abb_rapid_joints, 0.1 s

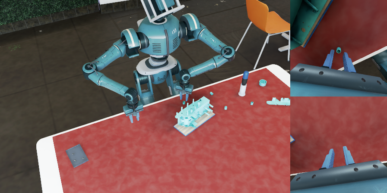R joints 70 70 -85 109 -101 80 37, 409 -342 142, 0 0 -100, 5 -100 0, 29. L joints 74 25 -113 119 -118 72 57, 283 59 53, 0 -1 -100, -71 -70 0, 29. Torso joints 434. Base. Camera 1616 -639 1454, -71 22 -67, 36 93 -7
T_ROB_R: MoveAbsJ [70.3,69.8,-84.8,108.7,-100.8,79.6,36.6], vmax, fine, tool0;
T_ROB_R: g_MoveTo 29.0;
T_ROB_L: MoveAbsJ [73.8,24.6,-113.3,119.1,-118.5,71.9,56.5], vmax, fine, tool0;
T_ROB_L: g_MoveTo 29.0;
Set_torso [433.9];
Set_base [0.0,0.0,0.0];

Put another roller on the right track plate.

T_ROB_R: MoveAbsJ [74.5,70.1,-88.7,109.1,-99.5,79.3,36.9], vmax, fine, tool0;
T_ROB_L: MoveAbsJ [74.1,24.3,-114.7,118.8,-118.9,70.6,57.1], vmax, fine, tool0;
Set_torso [427.1];
